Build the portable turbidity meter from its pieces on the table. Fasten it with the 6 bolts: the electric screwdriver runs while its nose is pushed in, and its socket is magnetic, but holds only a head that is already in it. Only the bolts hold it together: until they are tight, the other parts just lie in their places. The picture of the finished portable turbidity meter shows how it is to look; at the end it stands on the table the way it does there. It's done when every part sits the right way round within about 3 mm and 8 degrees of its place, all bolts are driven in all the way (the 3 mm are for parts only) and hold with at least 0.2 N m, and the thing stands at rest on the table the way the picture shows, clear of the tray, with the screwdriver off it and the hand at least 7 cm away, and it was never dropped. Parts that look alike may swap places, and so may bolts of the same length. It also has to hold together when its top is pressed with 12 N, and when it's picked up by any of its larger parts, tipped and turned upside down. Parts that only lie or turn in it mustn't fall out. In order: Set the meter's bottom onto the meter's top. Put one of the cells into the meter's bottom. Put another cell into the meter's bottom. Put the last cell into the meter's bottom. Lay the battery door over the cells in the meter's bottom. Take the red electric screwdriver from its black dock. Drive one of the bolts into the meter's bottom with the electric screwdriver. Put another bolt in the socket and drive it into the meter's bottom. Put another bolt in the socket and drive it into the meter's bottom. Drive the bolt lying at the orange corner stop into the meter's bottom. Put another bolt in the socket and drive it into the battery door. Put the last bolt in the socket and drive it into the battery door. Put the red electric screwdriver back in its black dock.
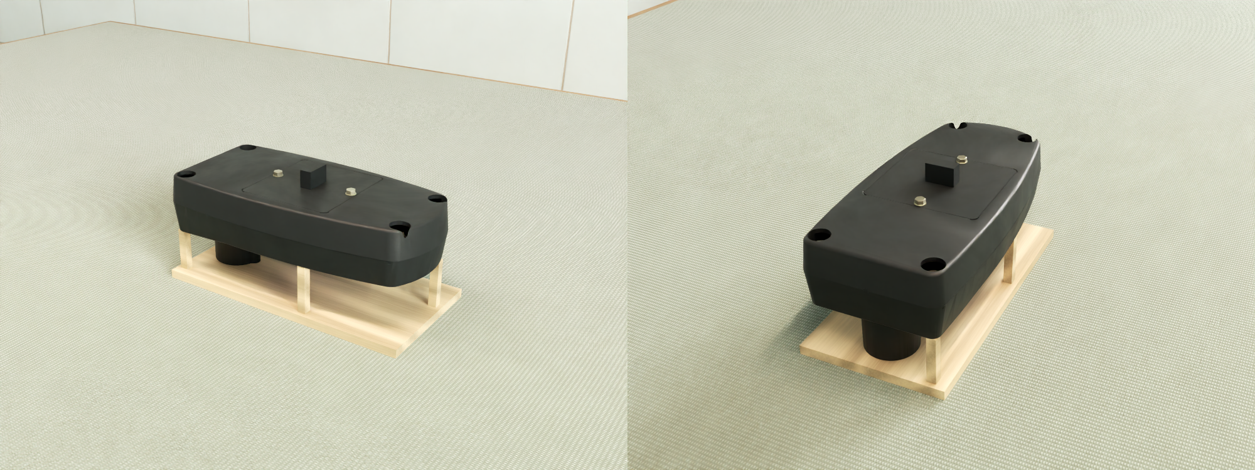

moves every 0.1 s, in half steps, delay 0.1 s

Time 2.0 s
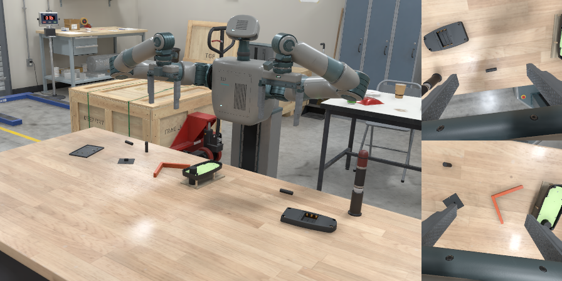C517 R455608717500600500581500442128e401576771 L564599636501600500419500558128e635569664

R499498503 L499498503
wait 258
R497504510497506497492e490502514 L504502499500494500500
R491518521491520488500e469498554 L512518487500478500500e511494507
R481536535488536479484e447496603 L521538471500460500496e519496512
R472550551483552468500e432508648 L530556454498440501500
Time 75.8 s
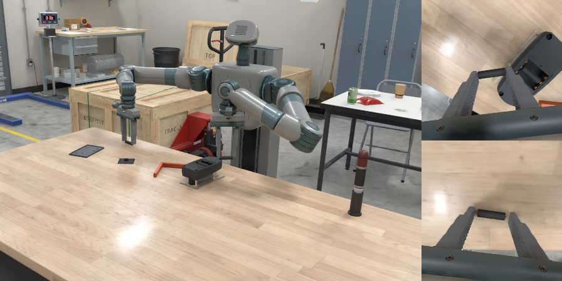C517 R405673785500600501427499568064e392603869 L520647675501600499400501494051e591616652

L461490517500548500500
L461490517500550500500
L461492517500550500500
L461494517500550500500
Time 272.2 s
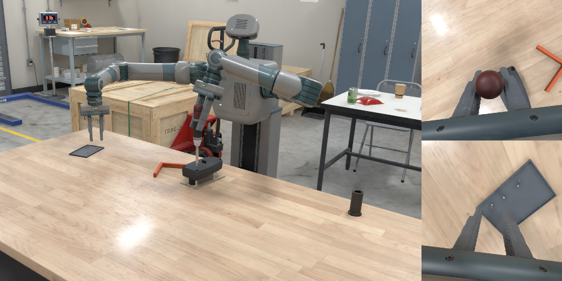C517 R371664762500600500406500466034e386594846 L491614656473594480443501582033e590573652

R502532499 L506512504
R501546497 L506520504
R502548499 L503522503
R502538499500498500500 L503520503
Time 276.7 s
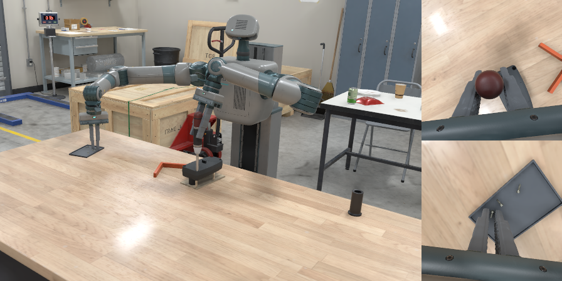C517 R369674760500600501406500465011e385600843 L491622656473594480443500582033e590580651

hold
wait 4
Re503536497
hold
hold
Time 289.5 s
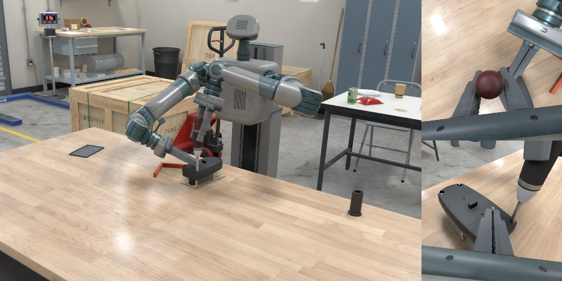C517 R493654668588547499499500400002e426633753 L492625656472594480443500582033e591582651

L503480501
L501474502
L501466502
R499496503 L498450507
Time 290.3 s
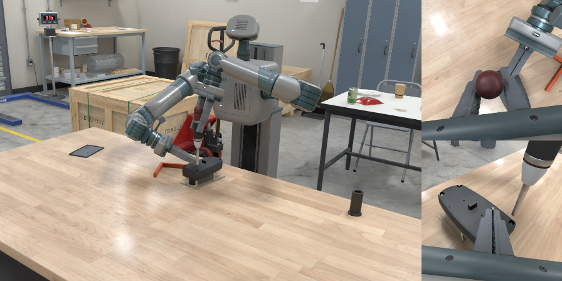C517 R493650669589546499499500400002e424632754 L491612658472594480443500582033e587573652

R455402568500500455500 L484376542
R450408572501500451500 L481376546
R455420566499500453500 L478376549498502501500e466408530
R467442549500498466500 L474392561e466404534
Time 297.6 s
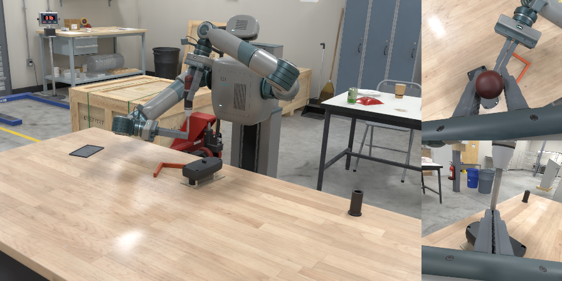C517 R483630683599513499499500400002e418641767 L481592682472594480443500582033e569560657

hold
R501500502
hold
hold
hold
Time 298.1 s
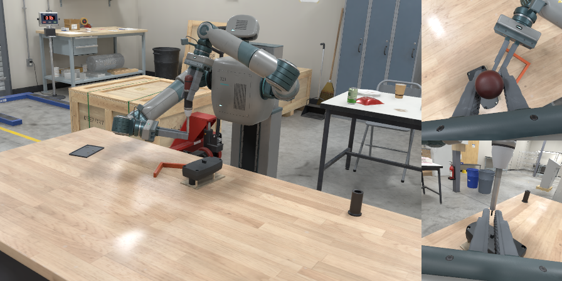C517 R483630683599513499499500400010e418641767 L481592682472594480443500582033e569560657

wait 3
L501488502e501490504
L501474502e508470510
L499472487e514466510
L496484461
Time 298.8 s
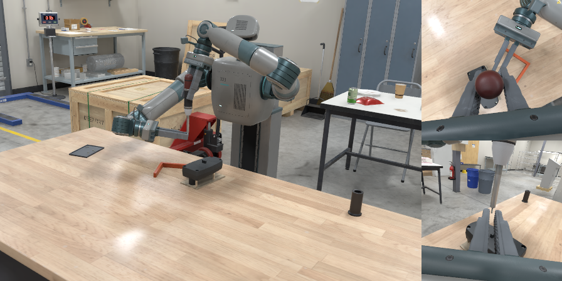C517 R483630683599513499499500400010e418641767 L481589681472594481443500582033e570556658

L494514438
L492550422
R485498501 L493580430
R455494506499500503500 L497602452
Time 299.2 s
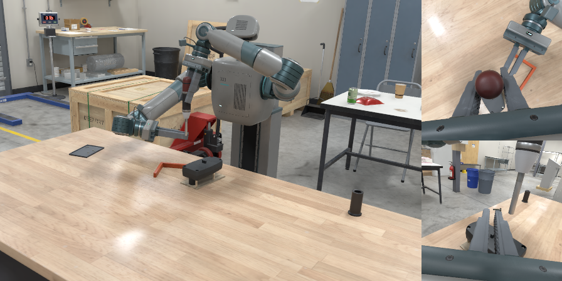C517 R483630683599513499499500400010e418641767 L479596670472594481443500582033e573561656

R424496520497500508503 L500604477
R399504545493498520500 L500592494497500499500
R389514568486496531500 L501566504
R384522583483496539500
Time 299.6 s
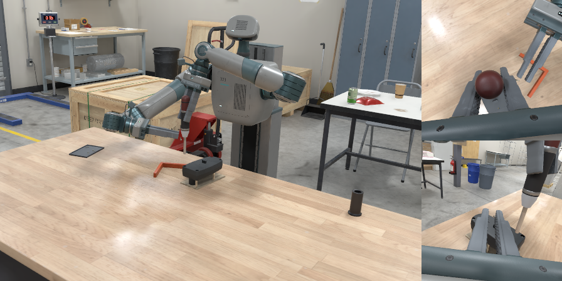C517 R469631688598522499500496400013e411636772 L479612667472594480443501582033e575571653

R386526588481494541504e433452572 L502512506
R387528590482492543500
R387526590483490545500
R385524591485490544500
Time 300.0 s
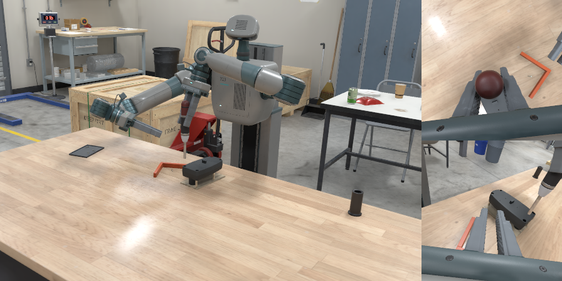C517 R450635702590544498505486401017e400629785 L479614667472594480443501582033e575572653

R385524591485488544505e449446575
R383524587485488544500e450434577
R383524585485486544500e453426580
R380522584487486544500e458420580
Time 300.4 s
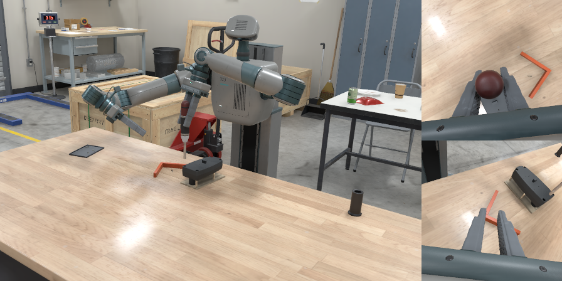C517 R430640716576565498515480403022e392619798 L479614667472594480443501582033e575572653

R380524588487484545504
R378524591489484545500e472436583
R379524593489484545500e476442584
R378524591491484544500
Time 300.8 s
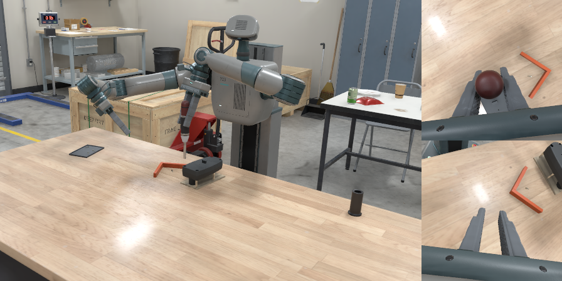C517 R410644731558581499529478407026e386608813 L479614667472594480443501582033e575572653

R380524588491482544505 L503496501
R379522587491482544500
R379522587494482545500
R380522588494482545500
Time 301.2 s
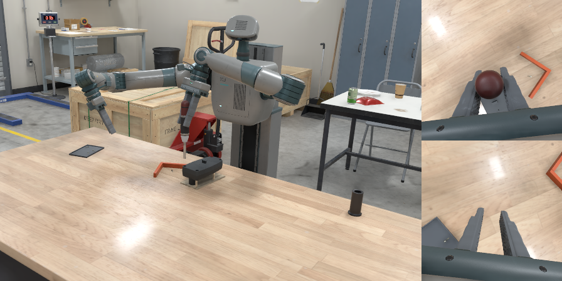C517 R390648745537593499543482411031e384604827 L479614667472594480443501582033e575573653

R380522588495480544504e501480575
R379520587497480544500 Le500496500
R386528582499480543500
R397540573500484539500
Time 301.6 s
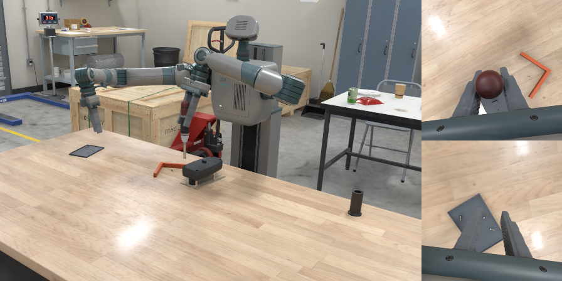C517 R370653759514599499555492417035e385600840 L479614667472594480443501582033e575572653

R421554558501488530500
R453558535
R480548516499496509504
R497528503
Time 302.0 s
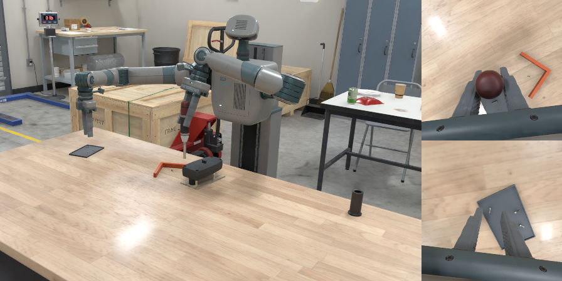C517 R359662766501600500560499420039e386602847 L479614667472594480443501582033e575572653

R503512501499500503497
R503500501501500502500
R503498501
hold
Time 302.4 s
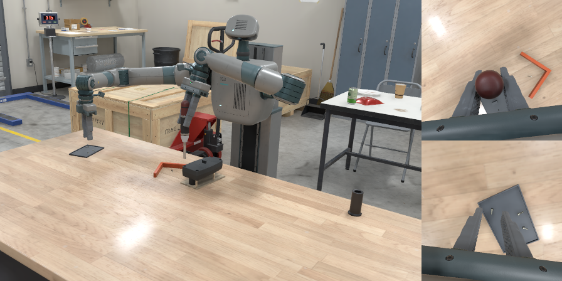C517 R359664766500600500561500420036e386602847 L479614667472594480443501582033e575572653

hold
hold
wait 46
R503498501500500500475
R503506501 L504502500
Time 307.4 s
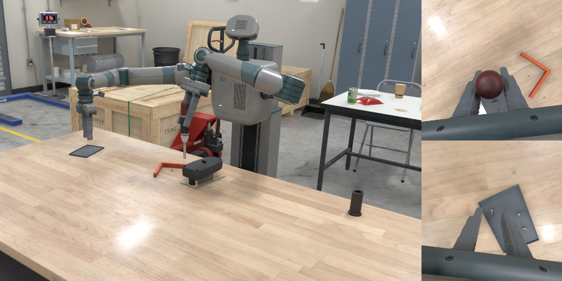C517 R359664766500600500561500420028e386602847 L479614667472594480443501582033e575572653

R504518500 L504508500
R506532498500502500500 L506518498
R506542498 L506522498
R506542498498502501500 L504522500
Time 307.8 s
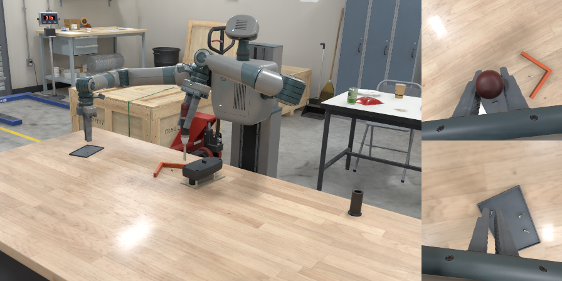C517 R360669766500600500560500420011e386604847 L479617667472594480443501582033e576574653

R504536500 L503518501
R504526500 L503512503
R503516501
hold
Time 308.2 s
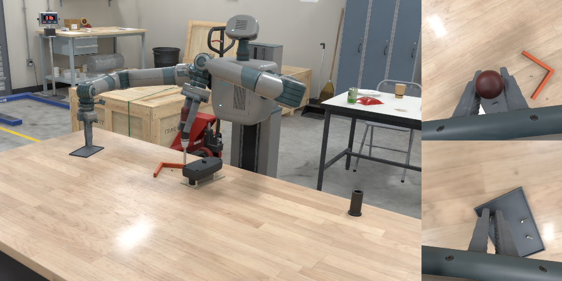C517 R360674766500600499560499420011e387606847 L479620667472594480443501582033e576575652

hold
hold
R503498501
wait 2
Re502516493 Le493518498
hold
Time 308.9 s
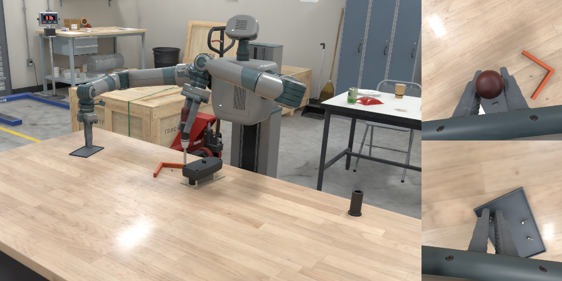C517 R360674766500600499560499420011e387606847 L479620667472594480443501582033e576576652

hold
hold
hold
hold
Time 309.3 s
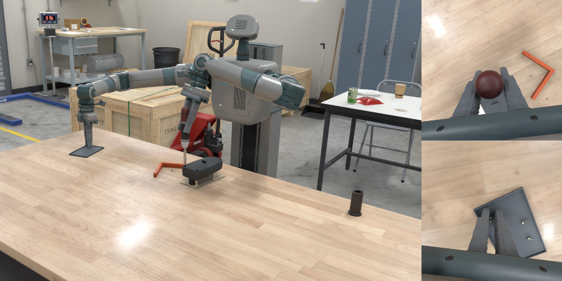C517 R360674766500600499560499420011e387607847 L479620667472594480443501582033e575578652

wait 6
R503496501500500500489 L502498499
L502504499
L504508499
L504506499
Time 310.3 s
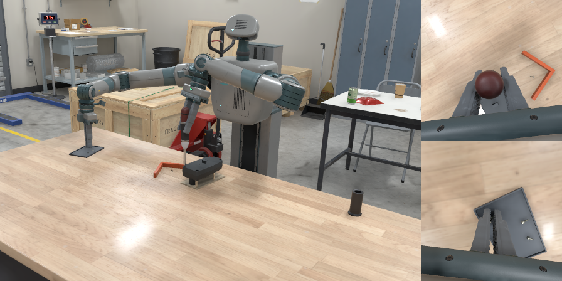C517 R360674766500600499560499420006e387607847 L479621667472594480443501582033e575578652

hold
hold
hold
hold
R502498499
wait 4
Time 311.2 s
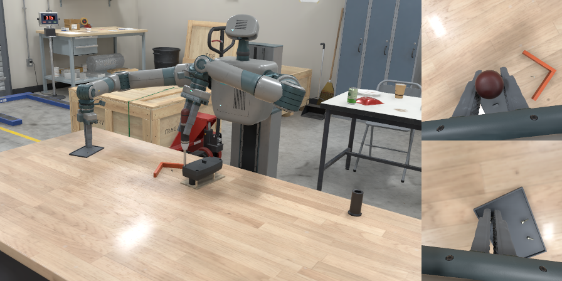C517 R360674766500600499560499420006e387607847 L479622667472594480443501582033e576579652

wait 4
R507494497
R513492495
R516494492
R516498492
R512500493
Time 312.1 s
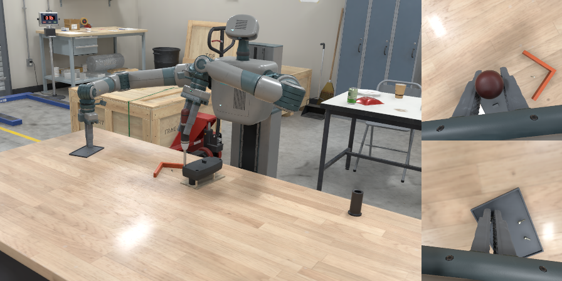C517 R362674764500600499560499420006e387608846 L479622667472594480443501582033e576579652

R507500497500500500515
R504498499500500500505
hold
hold
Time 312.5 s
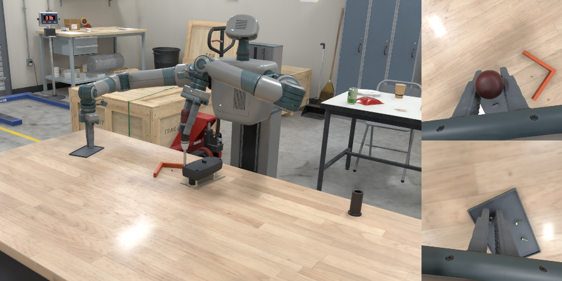C517 R362674764500600499560499420011e387608846 L479622667472594480443501582033e576579652

hold
hold
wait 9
Re502516493
hold
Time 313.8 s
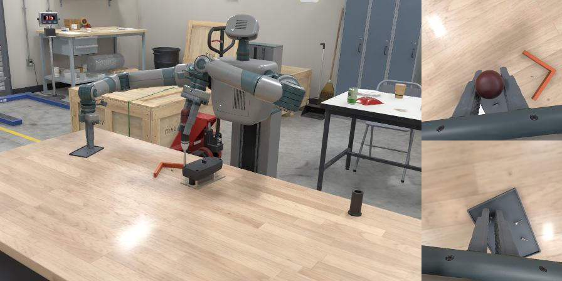C517 R362674764500600499560499420011e387608846 L479622667472594480443501582033e576579652

hold
hold
hold
hold
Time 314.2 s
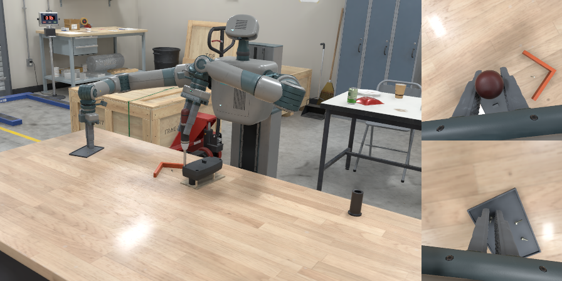C517 R362674764500600499560499420011e387610846 L479622667472594480443501582033e576579652

R499496498499502503500
R493496494499504503500
R488496490497506503500
R482496487498508505500
R485498489498508505500
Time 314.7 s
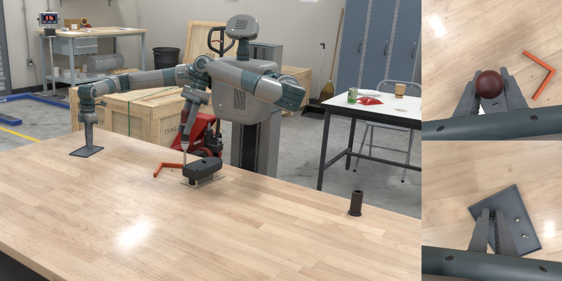C517 R360674763499600498557499418011e387610845 L479622667472594480443501582033e576579652

R490500491
hold
R499500498498502501500
hold
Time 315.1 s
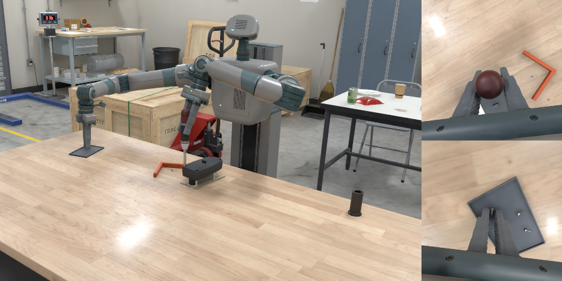C517 R359674761497600498555500417011e387610844 L479622667472594480443501582033e576579652

R501498502
hold
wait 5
R503498501500500500489
hold
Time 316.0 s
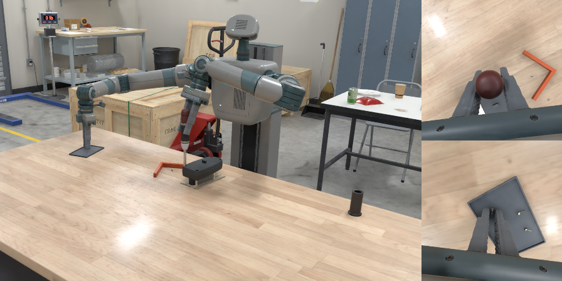C517 R359674761498600497555499417011e387610844 L479622667472594480443501582033e576579652

hold
hold
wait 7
Re502512493
hold
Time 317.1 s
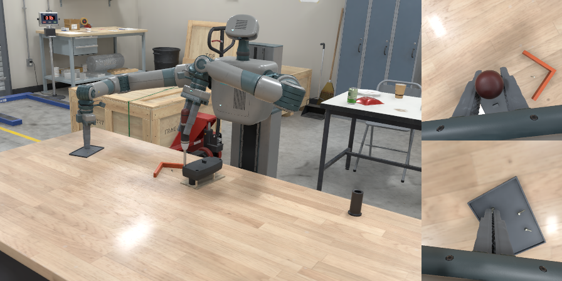C517 R359674761498600497555499417002e387610844 L479622667472594480443501582033e576579652

hold
hold
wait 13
R503490501 L503498501
R503464501 L503502503
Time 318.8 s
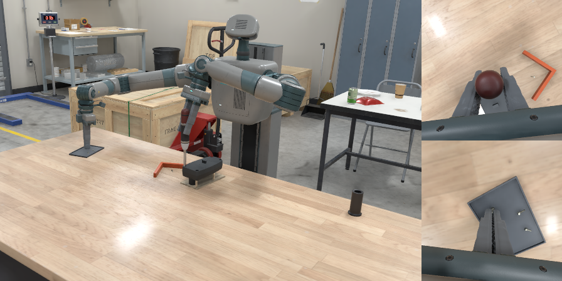C517 R359674762498600497555499417002e387611844 L479622667472594480443501582033e576578652

R506432500 L506506504
R519400493500506494500 L506510504
R538388481498514484500 L505512502
R570392465494524468500 L504512500
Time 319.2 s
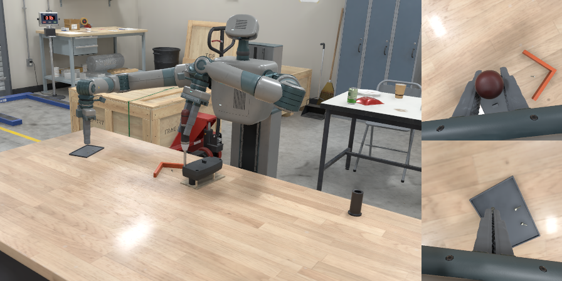C517 R360664761499600497554498416002e386607843 L479623667472594480443501582033e576580652

R600406454494532455500 L504510500
R622422443495538446500
R632434437497540441500
R635446434500538442500 L502506499
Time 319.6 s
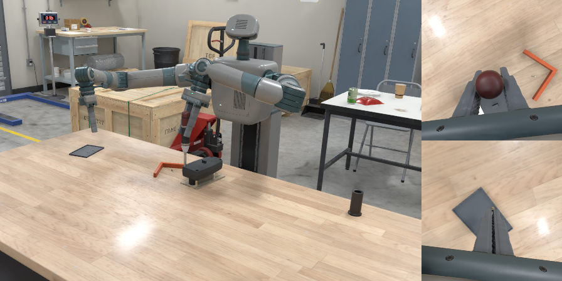C517 R376649753522597492535484408002e385607836 L479624667472594480443501582033e576580652

R635454432501534446500
R634460430503530452500
R631466429503526456500e502520454 L502506499
R631472427505522462500 L504506500
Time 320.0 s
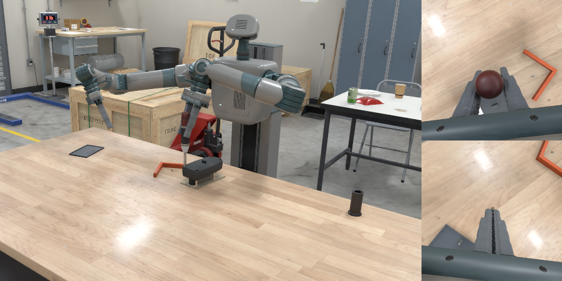C517 R397642742547587486511478403002e386610829 L479624667472594480443501582033e576580652

R628476426504520464500
R627476422503518469500
R626474420504516471500
R624474421505514473500 L503506501
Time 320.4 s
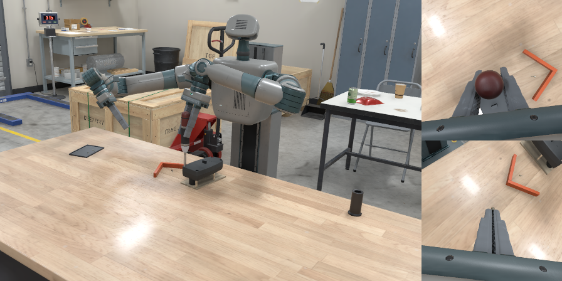C517 R417638730561577482496480402002e386614820 L479625667472594480443501582033e576580652

R625474423505514473500
R624474425506514472500
R624474427506512472500e517524432
R622476426506512472500
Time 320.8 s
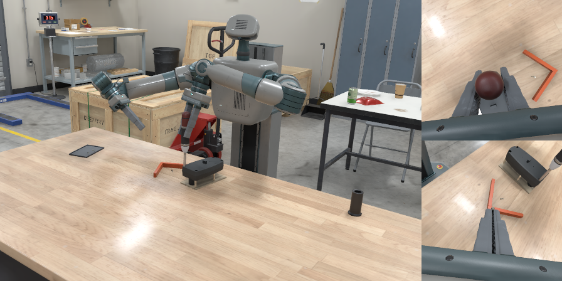C517 R440634716572567480485486402002e389618809 L479625667472594480443500582033e576581652

R624476425506512472500 L503506501
R625476425506512472500
R625478425507510474500 L504506499
R625486429508508476500
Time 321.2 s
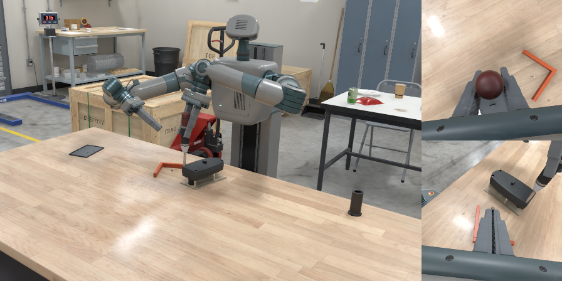C517 R457631705579557478478492403002e393622797 L479625667472594480443501582033e576581652

R619498436507508478500 L502506499
R612516447504506483500 L502506499
R604532458502504489500
R597550468 L502506499
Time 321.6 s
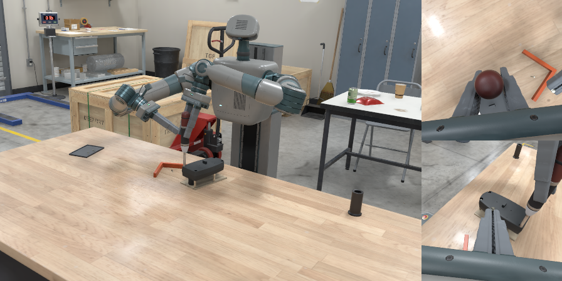C517 R477631694584549477474499403002e399628786 L479625667472594481443499582033e576581652

R589558475500502496500
R583564477 L504506500
R580566478e532536471
R580566478 L504506499
